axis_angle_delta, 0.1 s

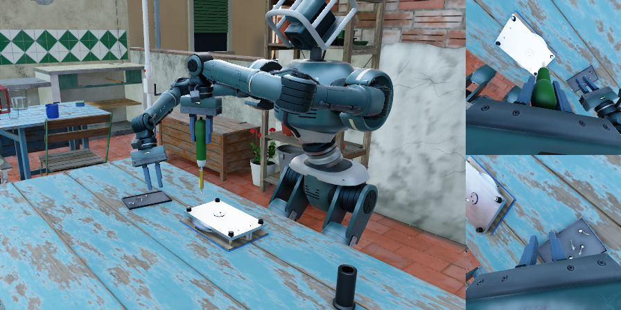R 484 -264 72, 8 43 -90, 81 -56 -20, 24. L 427 -82 259, 2 1 -100, 49 -87 0, 34. Base. Camera 1112 856 567, -62 -72 -30, -76 65 1

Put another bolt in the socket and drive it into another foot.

right position: -0.8 -5.0 -1.2; rotation: -0.87 0.29 -0.40 18.6
left position: -4.5 -1.0 -0.7; rotation: -0.10 0.99 0.09 0.4; gripper: 0.0
